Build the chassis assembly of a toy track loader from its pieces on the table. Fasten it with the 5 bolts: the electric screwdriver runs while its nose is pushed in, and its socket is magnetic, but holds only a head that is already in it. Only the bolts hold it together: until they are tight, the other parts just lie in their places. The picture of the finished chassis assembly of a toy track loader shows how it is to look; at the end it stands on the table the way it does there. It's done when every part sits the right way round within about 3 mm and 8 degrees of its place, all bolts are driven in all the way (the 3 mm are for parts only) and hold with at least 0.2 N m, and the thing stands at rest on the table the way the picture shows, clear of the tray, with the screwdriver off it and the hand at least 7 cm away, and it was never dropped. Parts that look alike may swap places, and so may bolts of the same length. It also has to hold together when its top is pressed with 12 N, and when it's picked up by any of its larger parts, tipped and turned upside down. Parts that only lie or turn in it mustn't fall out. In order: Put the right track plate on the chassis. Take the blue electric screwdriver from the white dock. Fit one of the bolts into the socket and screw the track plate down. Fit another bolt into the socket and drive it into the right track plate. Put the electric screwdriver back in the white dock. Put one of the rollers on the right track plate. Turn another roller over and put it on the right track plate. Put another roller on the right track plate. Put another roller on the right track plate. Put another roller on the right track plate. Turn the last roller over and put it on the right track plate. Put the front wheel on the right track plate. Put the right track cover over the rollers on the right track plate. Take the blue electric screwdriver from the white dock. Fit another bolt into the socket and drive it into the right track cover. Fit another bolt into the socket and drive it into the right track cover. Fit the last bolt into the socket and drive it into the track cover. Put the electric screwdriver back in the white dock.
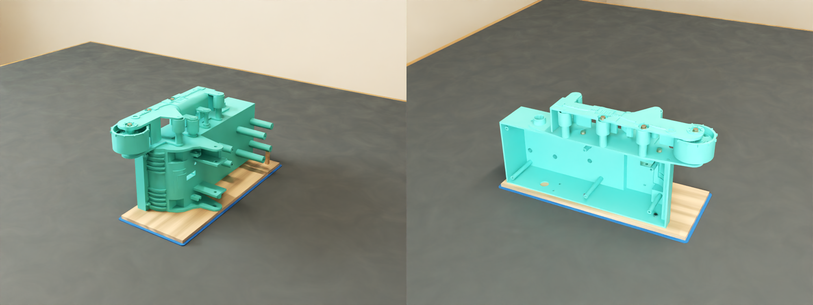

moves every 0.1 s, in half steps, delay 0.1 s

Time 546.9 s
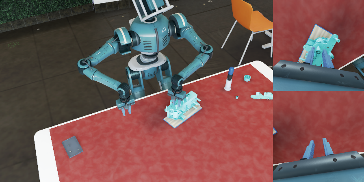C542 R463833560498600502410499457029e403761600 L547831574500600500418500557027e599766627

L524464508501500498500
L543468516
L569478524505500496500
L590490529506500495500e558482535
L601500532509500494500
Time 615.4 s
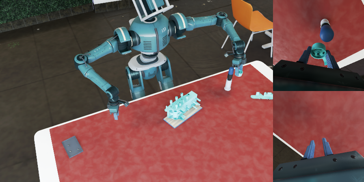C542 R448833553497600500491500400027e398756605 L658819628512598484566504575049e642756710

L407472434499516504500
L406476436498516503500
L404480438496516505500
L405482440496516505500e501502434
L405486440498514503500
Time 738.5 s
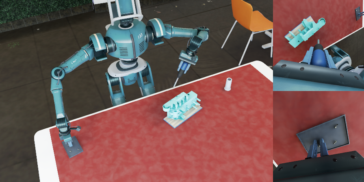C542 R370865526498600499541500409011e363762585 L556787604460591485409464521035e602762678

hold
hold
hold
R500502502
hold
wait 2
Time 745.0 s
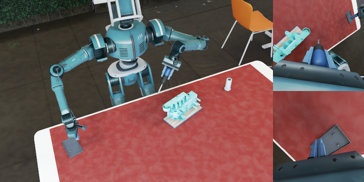C542 R386853530502599513498513401002e363757584 L526789592460588475411468532035e597769655

R587484525524564505500 L392512458486506499500
R587488523525562507500 L394516457484506499500
R587490525524562511500 L401524456484504499500
R587490525524562513500 L407530455485504501500
R585488525526562513500e543496470 L424532462490504500500
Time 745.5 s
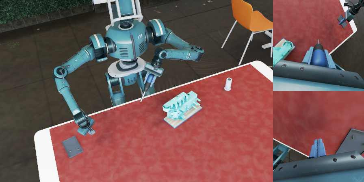C542 R408849537508595531444530423002e370756578 L498793581459584465412474540035e583773632

R587488525527560516500 L443534470492504500500
R586490527527560518500 L465528479
R586492531529558520500 L484522489498500500500
R582484528528556522500 L495508493
R582482527530556522500e550498475
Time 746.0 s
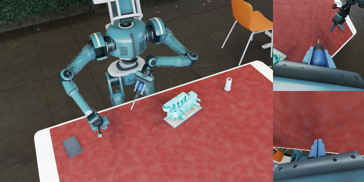C542 R432846546516586548407530478002e384757569 L484801574458582461413477544035e573777624

R585478525532556525500
R584478527531554527500
R584474527531552529500
R582472528533550531500
R574470527529542528500
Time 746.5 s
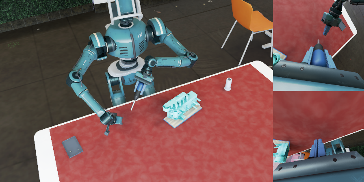C542 R452841554523577560404508526002e395756565 L484801574458582461413477544035e573777624

R560472524524534523500
R541478518515524515500
R524484513509514508500
R513490509
R507494505
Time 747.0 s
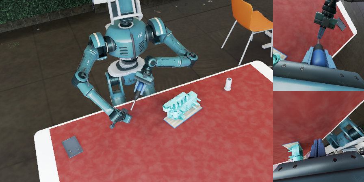C542 R467834560527569567415484551002e403755562 L484801574458582461413477544035e573777624

hold
R502498502
Re504494499
Le501506496
Re502496498
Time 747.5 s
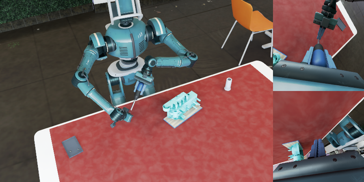C542 R467833560527569567415484551002e403755562 L484801574458582461413477544035e573777624

R498500502502500500500
hold
hold
hold
hold
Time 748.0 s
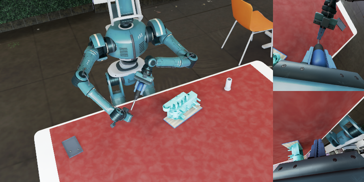C542 R467833561527569567415484551002e403754562 L484801574458582461413477544035e573778624

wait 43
R502500500
R504496501502496502500
R504492501503492505500
R505490503503492505500
R505488505504492503500
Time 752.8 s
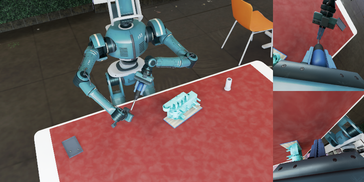C542 R468832561523568569414481547002e405754562 L484801574458582461413477544035e573778624

R505488505
R505490503
R504494503
R501496504
R502496502
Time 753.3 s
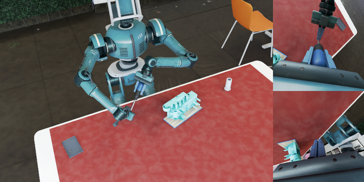C542 R469829562521568571413480545002e407753561 L484801574458582461413477544035e573778624

hold
hold
R500500502
R500498502
hold
R500498500
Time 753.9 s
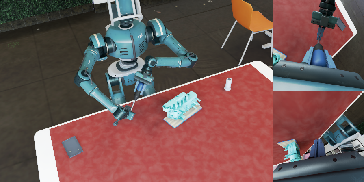C542 R469829562521568571413480545002e407753561 L484801574458582461413477544035e573778624

R502498500502498502500
R502498500507488507500
R502498502509482508500
R502498502502498500500
R500498500491516492500
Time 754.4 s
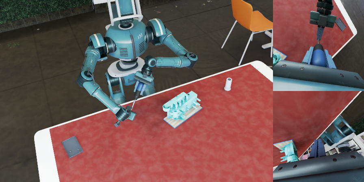C542 R470828562513565575411475537001e412754561 L484801574458582461413477544035e573778624

R498498500486526487500
R500498500488526487500
R500498500493516493500
hold
hold
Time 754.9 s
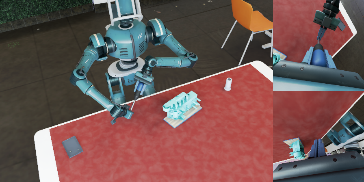C542 R470828562531570565417486554002e400751563 L484801574458582461413477544035e573778624

hold
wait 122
R500500500500500500514
R500500500500500500508
hold
hold
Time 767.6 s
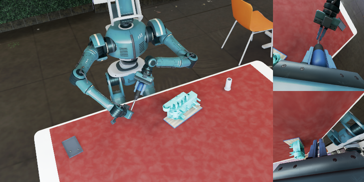C542 R470828562531570565417486554010e401751563 L484801574458582461413477544035e573778624

hold
R498498498 L504494503
R495494493498500500500 L509488506500500500500
R482490480495494497500 L526478511503500496500
R465490469489488494500 L543470519508500491500
R443494456480482490500 L565462523513500486500
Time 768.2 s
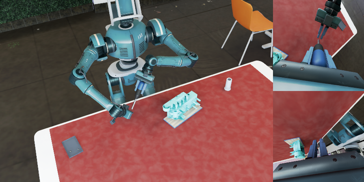C542 R468827560530571564416488553010e400751563 L486799575459583462413477544035e575777625

R425500448472474488500 L582458528516500483500
R411506444470468488500 L594460529518500481500
R407512445468464488500e460492517 L599464526520500480500
R403518444467462489500 L604470523521500478500e533458529
R402522448467460491500e455504520 L604472521520500480500
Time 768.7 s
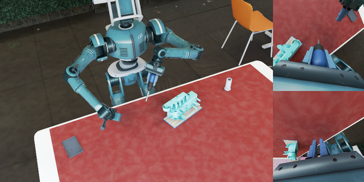C542 R448828546524582552405508532010e390748566 L508790582473593475410485541035e584766630

R402524448467460491500 L606476519518500479500e533454539
R400534452471460494500e455526522 L606488521520500480500e536444546
R404532450470458496500 L604498519518500479500e533440547
R402540458472458498500 L598516519518500481500e526462544
R406540459472456498500 L577524515513500484500e518476534
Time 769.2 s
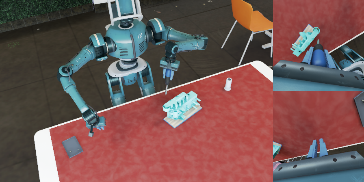C542 R422836532514593535402518492010e379751572 L536786588491599493408495539035e593754641

R406542459471456500500 L555528511511498488500
R408546459473456501500e479514514 L529524508
R411550458473456503500 L513516505503500496500
R418556461476458506500 L504510501
R429560466480462506500 L500504500
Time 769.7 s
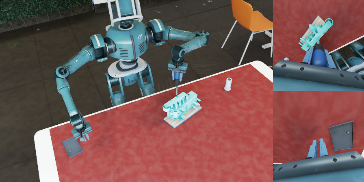C542 R398847520504599514414511450010e372756576 L549792591500600501408500539035e596752647

R448556473485472505500 L498502500
R467548483489482504500 L500502502
R484536491 L500502502
R495522497
R502510500498500500500
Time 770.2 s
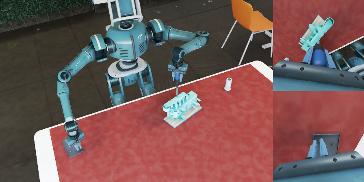C542 R385861514498600503427501432010e374763575 L549794591500600501408500539035e596753647

R502504500
hold
hold
hold
hold
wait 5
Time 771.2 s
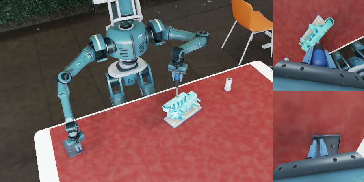C542 R385862514498600502427500432010e374763575 L549794591500600501408500539035e596753647

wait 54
L498500500
L498504500
L498508500
L500508500
L500506500
L500506500
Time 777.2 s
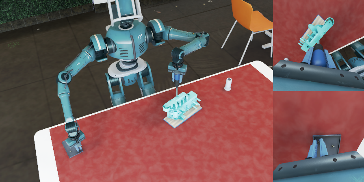C542 R385862514498600502427500432010e374763575 L548796591500600501408500539035e596753646

L500504500
L500502500
L498502500
L500500502
hold
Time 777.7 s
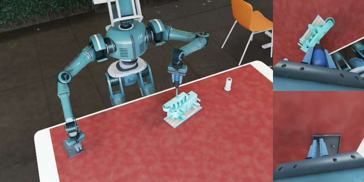C542 R385862514498600502427500432010e374763575 L548797591500600501408500539035e596754647

L500498500
hold
L498502498
L500502500
hold
hold
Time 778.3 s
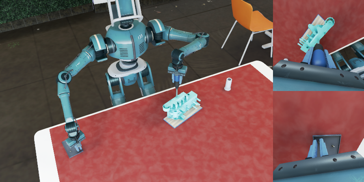C542 R385862514498600502427500432010e374763575 L548798591500600501408500539035e596754646

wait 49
L500502500
L500508500
L500512500
L500512500
L500514500
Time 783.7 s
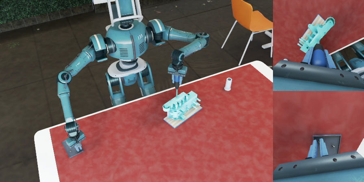C542 R385862514498600502427500432010e374763575 L548799591500600501408500539035e596755647

L500510500
hold
L500508500
L500510500
hold
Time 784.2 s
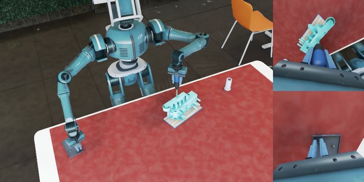C542 R385862514498600502427500432010e374763575 L548800591500600501408500539035e596755647

L500510500
L500510500
hold
L500510500
hold
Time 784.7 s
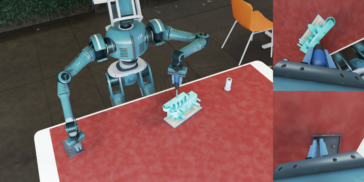C542 R385862514498600502427500432010e374763575 L548800591501600501408500539035e596756647

L500512500
hold
hold
hold
hold
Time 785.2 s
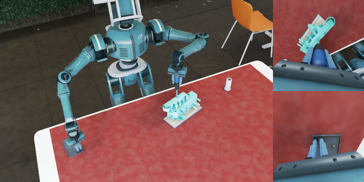C542 R385862514498600502427500432010e374763575 L548800591501600501408500539035e596756647

hold
L500512500
hold
hold
hold
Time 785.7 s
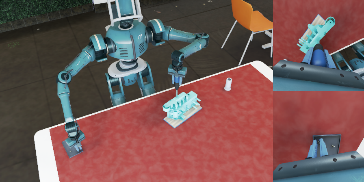C542 R385862514498600502427500432010e374763575 L548800591501600501408500539035e596756647

hold
hold
hold
hold
L500512500
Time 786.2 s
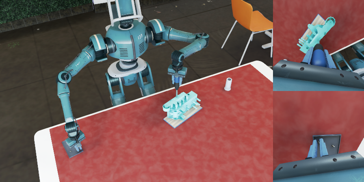C542 R385862514498600502427500432010e374763575 L548801591501600501408500539035e596756647

hold
hold
hold
hold
hold
